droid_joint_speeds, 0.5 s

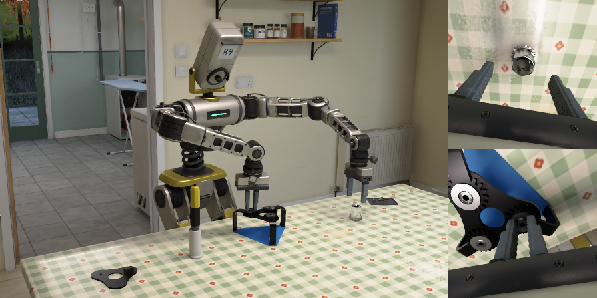R joints 96 30 -111 100 -82 71 -83, 417 -99 103, -9 4 -100, -50 -87 1, 15. L joints 94 36 -118 59 -73 70 -90, 564 312 95, 0 0 -100, 95 -33 0, 80. Torso joints 391. Base. Camera 1661 -1254 703, -75 62 -23, 64 77 0

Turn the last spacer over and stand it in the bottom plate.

[0.04, -0.02, -0.05, 0.13, -0.18, -0.03, 0.19, 1.00, 0.00, 0.00, 0.00, 0.00, 0.00, 0.00, 0.00, 0.27, 0.000, 0.000, 0.000, 0.000]
